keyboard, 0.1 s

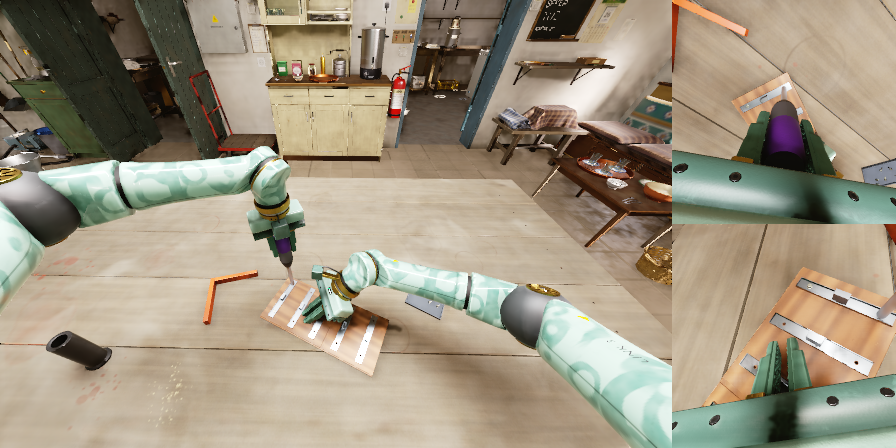R -71 562 260, -68 70 -20, -29 -1 96, 9. L -127 417 361, 0 100 0, 91 0 41, 33. Base. Camera 1346, 0 68 73, 100 0 0

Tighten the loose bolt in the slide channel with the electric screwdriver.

L> f1 x10
